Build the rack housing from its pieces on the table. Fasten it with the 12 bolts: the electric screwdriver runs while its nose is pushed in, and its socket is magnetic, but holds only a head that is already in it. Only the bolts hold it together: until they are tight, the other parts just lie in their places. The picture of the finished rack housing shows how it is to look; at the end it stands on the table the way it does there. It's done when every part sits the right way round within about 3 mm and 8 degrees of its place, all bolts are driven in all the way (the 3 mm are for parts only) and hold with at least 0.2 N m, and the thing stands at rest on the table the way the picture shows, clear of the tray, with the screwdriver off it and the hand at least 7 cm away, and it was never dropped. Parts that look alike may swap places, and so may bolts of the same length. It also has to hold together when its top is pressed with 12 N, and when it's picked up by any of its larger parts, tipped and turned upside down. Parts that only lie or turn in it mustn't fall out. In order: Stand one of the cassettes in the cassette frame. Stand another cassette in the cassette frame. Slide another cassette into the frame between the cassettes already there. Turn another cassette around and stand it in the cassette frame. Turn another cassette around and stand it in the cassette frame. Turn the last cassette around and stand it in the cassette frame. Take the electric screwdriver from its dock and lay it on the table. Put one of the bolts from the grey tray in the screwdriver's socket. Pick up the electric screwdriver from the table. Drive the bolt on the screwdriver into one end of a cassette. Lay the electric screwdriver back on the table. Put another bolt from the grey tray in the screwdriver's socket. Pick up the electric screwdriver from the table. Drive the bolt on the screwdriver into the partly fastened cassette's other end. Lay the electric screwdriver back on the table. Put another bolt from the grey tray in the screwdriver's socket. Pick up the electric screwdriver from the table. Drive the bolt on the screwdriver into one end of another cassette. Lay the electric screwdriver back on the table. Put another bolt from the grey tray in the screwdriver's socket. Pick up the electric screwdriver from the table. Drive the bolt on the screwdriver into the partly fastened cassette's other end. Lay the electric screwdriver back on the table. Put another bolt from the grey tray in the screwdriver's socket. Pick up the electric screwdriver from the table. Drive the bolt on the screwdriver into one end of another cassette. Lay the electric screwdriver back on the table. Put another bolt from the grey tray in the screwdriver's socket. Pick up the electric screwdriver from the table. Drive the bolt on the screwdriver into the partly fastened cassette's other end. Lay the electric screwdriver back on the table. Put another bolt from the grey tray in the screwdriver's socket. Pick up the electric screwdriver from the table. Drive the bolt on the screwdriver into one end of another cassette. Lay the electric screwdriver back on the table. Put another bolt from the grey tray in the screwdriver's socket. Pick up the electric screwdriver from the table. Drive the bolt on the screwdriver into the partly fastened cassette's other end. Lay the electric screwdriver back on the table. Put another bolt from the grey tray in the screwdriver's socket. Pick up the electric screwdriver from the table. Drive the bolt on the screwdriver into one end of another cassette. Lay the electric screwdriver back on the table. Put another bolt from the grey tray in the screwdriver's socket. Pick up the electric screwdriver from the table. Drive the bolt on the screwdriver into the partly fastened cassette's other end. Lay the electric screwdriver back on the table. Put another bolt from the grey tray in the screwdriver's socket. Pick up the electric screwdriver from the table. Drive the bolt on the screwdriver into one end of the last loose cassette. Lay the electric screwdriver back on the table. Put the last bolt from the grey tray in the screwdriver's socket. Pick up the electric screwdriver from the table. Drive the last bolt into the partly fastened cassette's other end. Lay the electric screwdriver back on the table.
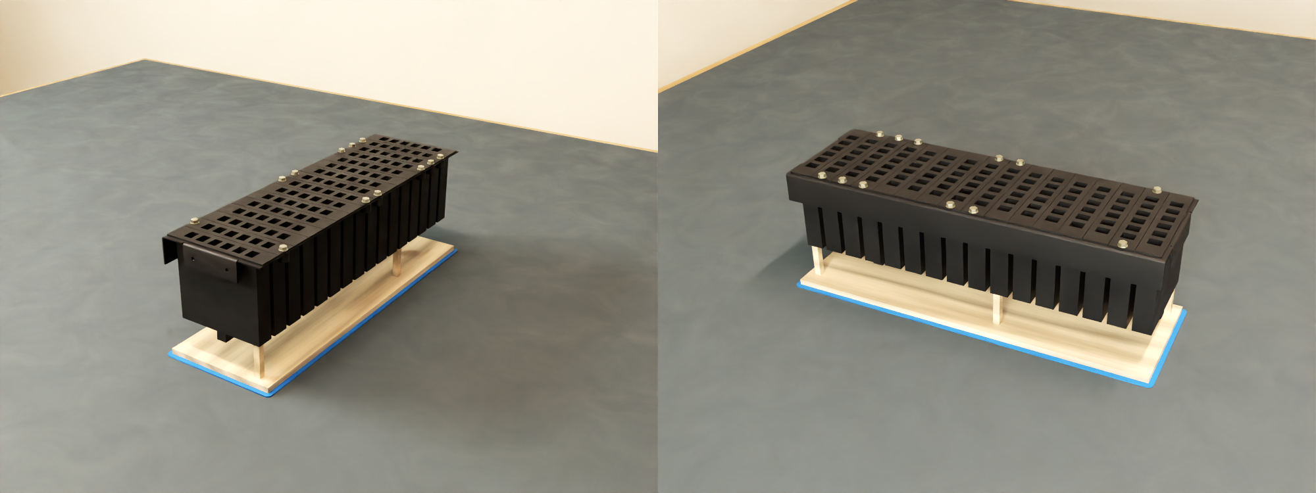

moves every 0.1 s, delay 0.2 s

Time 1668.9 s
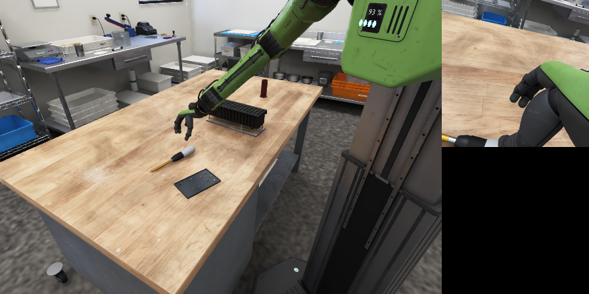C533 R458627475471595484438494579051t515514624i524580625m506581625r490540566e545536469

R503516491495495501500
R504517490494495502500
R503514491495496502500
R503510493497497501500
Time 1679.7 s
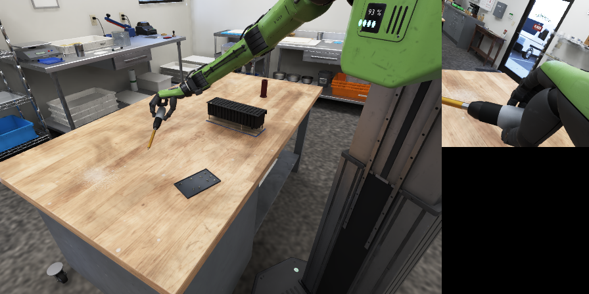C533 R436605478457588480411455491028t515524624i524568626m507567625r490543556e532533468

R494465507512484514500
R495463505512485514500
R497465505510486513500
R499470503509488512500
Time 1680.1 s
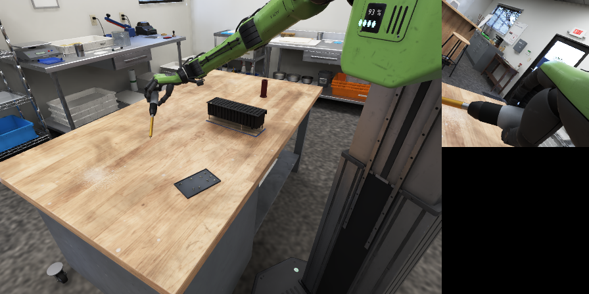C533 R432590481445582483428443461028t515524624i523568626m507567625r490543556e527529468

R500478502507491510500
R501483502505494507500
R502490501503497504500
R501495500
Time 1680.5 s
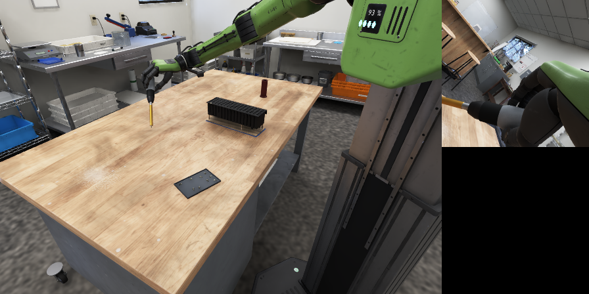C533 R431577483434573483447439441028t515524624i523568626m507567625r490543556e524525469

hold
hold
hold
Ri499490497 B500500499
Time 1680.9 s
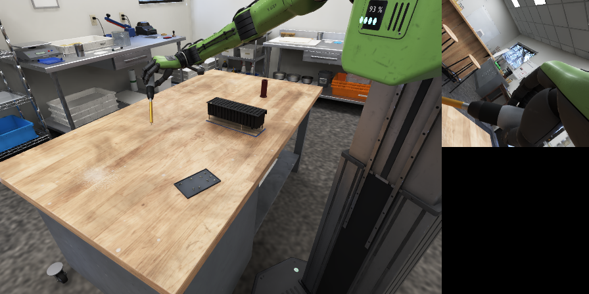C533 R431575484432572483451439438028t515524624i523568626m507567625r490543556e524523469

R503499504 B500500491
R509500512499501500500 B500500478
R517500524499503500500 B500500464
R524500531499505500500m499492497 B500500452
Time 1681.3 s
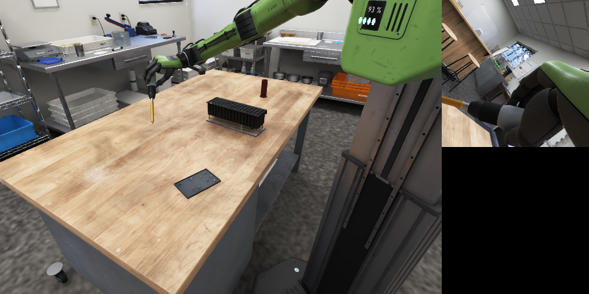C533 R434575487432572485450439439028t515524624i523568626m507567625r490543556e524524470

R527499530500505500500 B500500441
R527500524500505500500 B500500433
R524499518500504500500 B500500428
R519499511500504500500t501521494 B500500426
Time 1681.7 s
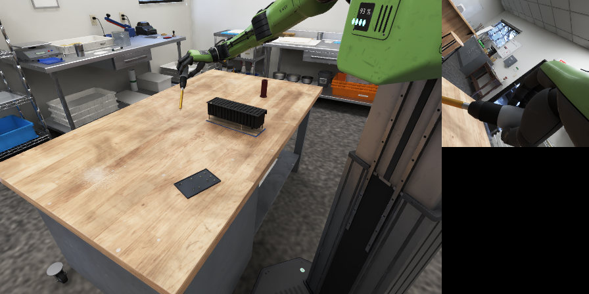C533 R465575521430572499438438452028t515524624i523568625m506567625r490543556e539525477

R513499506 B500500425
R506499502 B500500427
R500498499t502520494 B500500431
R492499497500499500500 B500500439
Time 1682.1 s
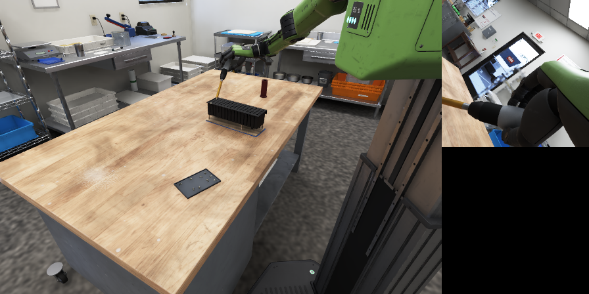C533 R511576548432572518427438470028t515524624i523568625m506567625r490543556e564526485

R483499494500498500500t502521494 B500500449
R475499492500496500500 B500500461
R469498490500496500500 B500500473
R464498489500495500500 B500500487
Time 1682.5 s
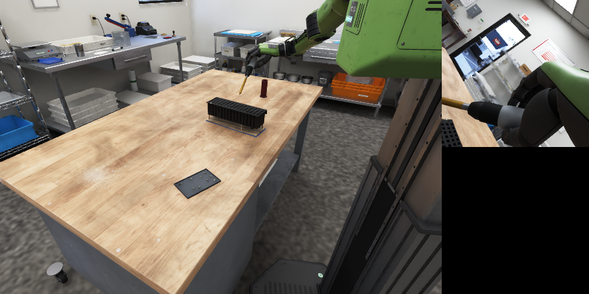C533 R539576557436571527424438482028t515524624i523568625m506567625r490543556e586526487

R463498487501495500500
R467497487501496500500
R478497490500497500500
R490498495
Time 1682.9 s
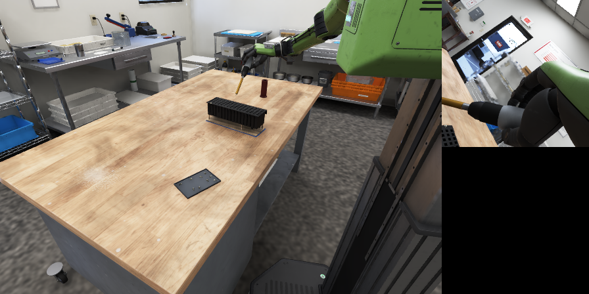C533 R530575554435571526424438478028t515524624i523568625m506567625r490543556e593525488

R498499498
R500499499500500500500
hold
hold
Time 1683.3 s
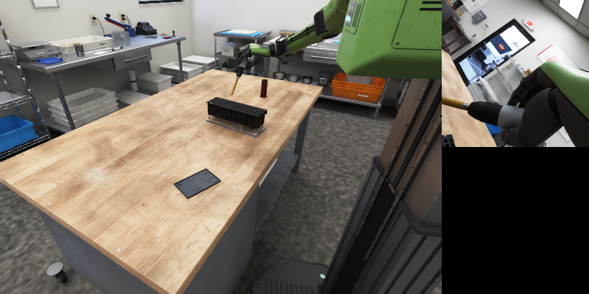C533 R526575552434571524425439477028t515524624i523568625m506567625r490543556e594524488

hold
hold
hold
hold
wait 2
